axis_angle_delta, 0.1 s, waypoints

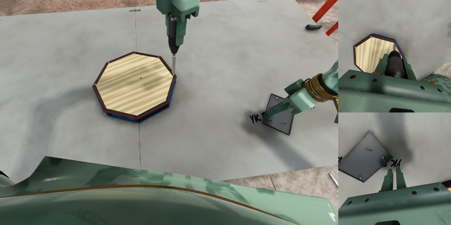R 424 -307 68, -1 24 -97, -67 72 18, 10. L 539 42 221, 0 0 -100, -76 -65 0, 36. Base. Camera 171 8 490, 43 6 -90, 14 -99 0

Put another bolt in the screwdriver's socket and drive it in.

right position: -0.8 -3.7 -1.6; rotation: -0.24 -0.18 0.95 30.8
left position: 0.0 0.0 0.1; gripper: 1.4
base: -0.1 0.1 0.0
